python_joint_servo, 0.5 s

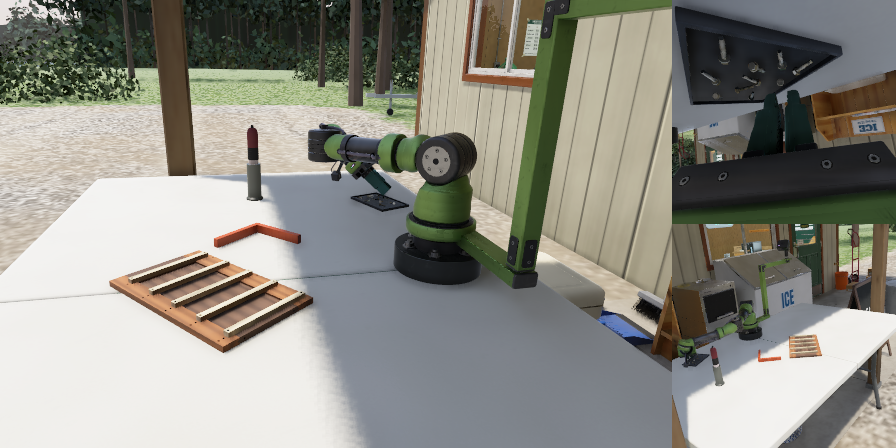R joints 51 93 -86 60 2 119 61, -46 -465 34, -64 42 -64, -54 -84 0, 10. Camera 393 787 382, -22 -92 -33, -97 22 2
arm.servo_j([0.883, 1.622, -1.508, 1.039, 0.027, 2.078, 1.068])
arm.gripper.move(0.010)

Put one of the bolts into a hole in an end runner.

arm.servo_j([0.887, 1.637, -1.501, 1.031, 0.040, 2.071, 1.082])
